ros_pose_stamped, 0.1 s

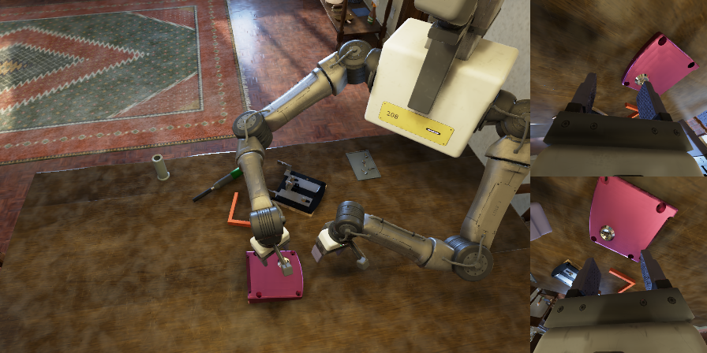R 575 -158 168, -11 4 -99, 94 -31 -12, 64. L 461 -41 124, 17 -16 -97, 86 -46 22, 64. Base. Camera 969 117 1095, -51 -38 -77, -59 81 -1
right_pose: {position: {x: 0.5747, y: -0.1584, z: 0.1683}, orientation: {x: -0.807, y: -0.587, z: 0.034, w: 0.049}}
right_gripper: {position: 0.0637}
left_pose: {position: {x: 0.4610, y: -0.0406, z: 0.1241}, orientation: {x: 0.855, y: 0.505, z: 0.031, w: 0.113}}
left_gripper: {position: 0.0640}
base: {forward: 0.0000, left: 0.0000, turn_left: 0.000}

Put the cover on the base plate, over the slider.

right_pose: {position: {x: 0.5799, y: -0.1632, z: 0.1594}, orientation: {x: -0.867, y: -0.495, z: 0.037, w: 0.043}}
left_pose: {position: {x: 0.4614, y: -0.0447, z: 0.1156}, orientation: {x: 0.802, y: 0.593, z: 0.010, w: 0.078}}
